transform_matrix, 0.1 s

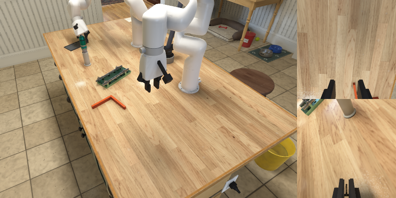R 445 -467 71, -6 69 -72, 86 -32 -39, 6. L 423 501 269, 0 0 -100, 100 7 0, 34. Camera 769 1074 771, -38 -65 -66, -87 50 0
right matrix: 0.499 0.865 -0.063 0.445 0.646 -0.322 0.692 -0.467 0.578 -0.386 -0.719 0.071; gripper: 0.006
left matrix: -0.073 0.997 0.004 0.423 0.997 0.073 -0.004 0.501 -0.004 0.004 -1.000 0.269; gripper: 0.034

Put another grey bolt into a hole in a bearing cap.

right matrix: 0.621 0.780 -0.083 0.425 0.616 -0.420 0.666 -0.438 0.485 -0.465 -0.741 0.076
